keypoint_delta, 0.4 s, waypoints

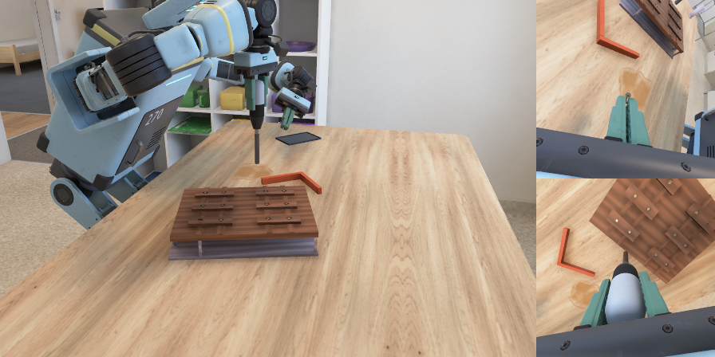R -29 248 1083, -1 100 0, -57 -1 -82, 36. L 54 408 1460, -27 59 -76, -86 -50 -8, 2. Base. Camera 1286, 0 38 93, 100 1 0

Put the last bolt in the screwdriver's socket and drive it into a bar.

R536478592481499471521500529 L505520426481426472493415454 B500500500
